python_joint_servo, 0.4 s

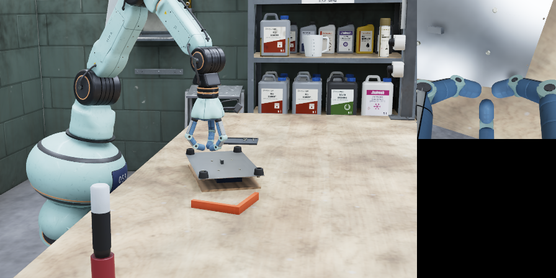R joints 33 19 103 8 49 54, 383 -260 864, -1 -1 -100, -3 -100 1, 16, tips 0 -16 133, 14 8 133, -14 8 132. Torso joints 155. Base. Camera 684 -1849 1244, -18 96 -21, 98 18 -1
arm.servo_j([0.583, 0.325, 1.795, 0.136, 0.859, 0.946])
arm.gripper.move(0.016)
arm.move_thumb(0.000, -0.016, 0.133)
arm.move_index(0.014, 0.008, 0.133)
arm.move_middle(-0.014, 0.008, 0.132)
torso.move(0.155)
base.move(0.000, 0.000, 0.000)

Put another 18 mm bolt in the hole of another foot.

arm.servo_j([0.397, 0.235, 1.935, 0.102, 0.795, 1.206])
